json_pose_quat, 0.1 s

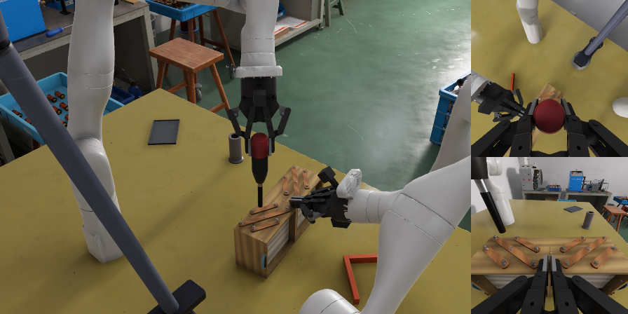R 388 -31 144, -13 92 -37, 99 14 0, 3. L 299 17 340, -37 -33 -87, -67 74 1, 35. Camera -348 -544 945, 57 56 -60, 68 -73 -4
{"right": {"position": [0.388, -0.031, 0.144], "rotation": [0.425, -0.541, -0.624, -0.370], "gripper": 0.003}, "left": {"position": [0.299, 0.017, 0.340], "rotation": [0.239, 0.348, -0.902, 0.089], "gripper": 0.035}}

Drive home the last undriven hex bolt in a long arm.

{"right": {"position": [0.387, -0.032, 0.139], "rotation": [0.421, -0.543, -0.627, -0.366], "gripper": 0.007}, "left": {"position": [0.331, 0.000, 0.342], "rotation": [0.241, 0.347, -0.902, 0.093], "gripper": 0.021}}
